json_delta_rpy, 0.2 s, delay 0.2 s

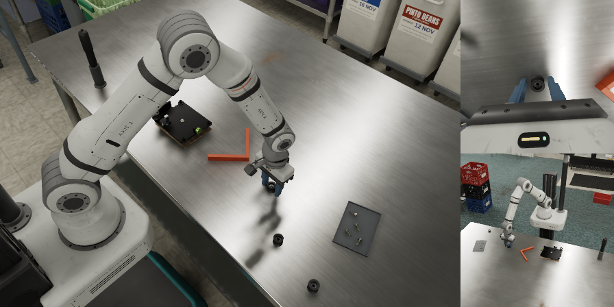R 509 -217 15, 0 0 -100, 9 100 0, 44. Base. Camera -43 -594 923, 47 46 -75, 70 -72 -1

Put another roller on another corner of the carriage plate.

{"arm": {"grip": 0.00}}
